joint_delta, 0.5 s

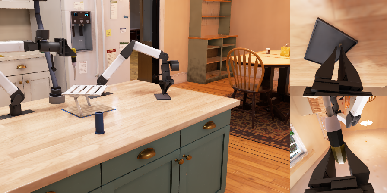R joints 71 -36 126 5 91 0, 179 29 317, 35 93 -8, -94 35 -1, 27. L joints -41 42 69 64 80 -60, 393 598 23, 18 -7 -98, 33 94 0, 11. Camera 1772 -1031 548, -67 70 -25, 72 69 0

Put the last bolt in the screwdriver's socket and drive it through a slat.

R500500500500500500490 L500505508486500504500
